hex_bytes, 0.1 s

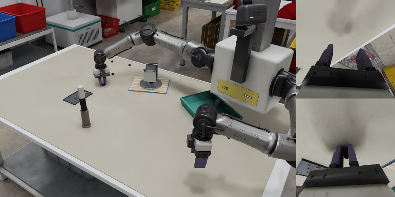R -290 884 1588, 2 100 -5, 94 0 35, 16. L 177 733 763, -5 100 0, 2 0 -100, 64. Base. Camera 899, 0 53 85, 100 1 0

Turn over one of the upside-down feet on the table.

8017FE7FB800800800D8C80080080080080080051E800800800
